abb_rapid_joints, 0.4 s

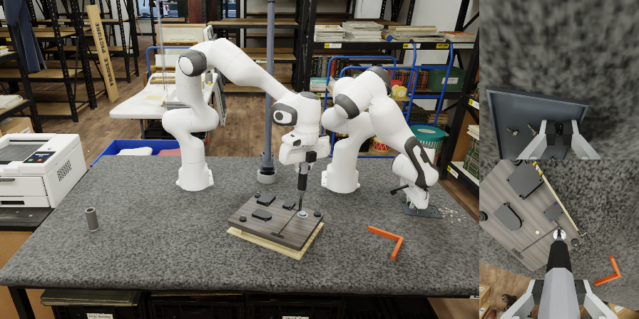R joints 12 12 46 118 -11 53 38, 382 116 263, 1 1 -100, -42 91 0, 32. L joints 27 43 -60 157 93 37 -27, 236 626 15, 0 0 -100, -100 -1 0, 8. Camera 1585 -92 879, -90 -3 -44, -3 100 0
T_ROB_R: MoveAbsJ [12.1,11.8,45.5,118.5,-10.9,53.1,38.5], vmax, fine, tool0;
T_ROB_R: g_MoveTo 32.5;
T_ROB_L: MoveAbsJ [26.7,43.0,-59.7,157.1,92.9,36.5,-27.4], vmax, fine, tool0;
T_ROB_L: g_MoveTo 8.0;

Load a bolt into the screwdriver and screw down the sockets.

T_ROB_R: MoveAbsJ [12.1,11.6,45.5,118.4,-10.8,53.3,38.3], vmax, fine, tool0;
T_ROB_R: g_MoveTo 22.3;
T_ROB_L: MoveAbsJ [26.5,43.0,-59.6,157.1,93.1,36.7,-27.7], vmax, fine, tool0;
T_ROB_L: g_MoveTo 9.0;
